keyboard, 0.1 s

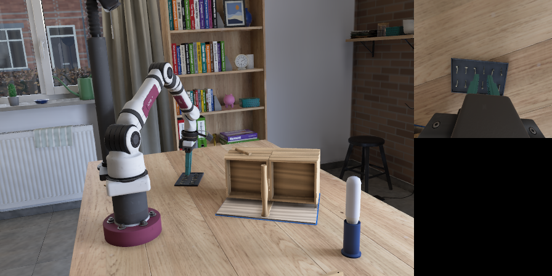R -108 487 1450, -12 99 2, 17 0 99, 18. Camera 523, -1 23 97, 100 6 0

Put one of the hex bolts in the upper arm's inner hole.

> a1 f5 e1 x8
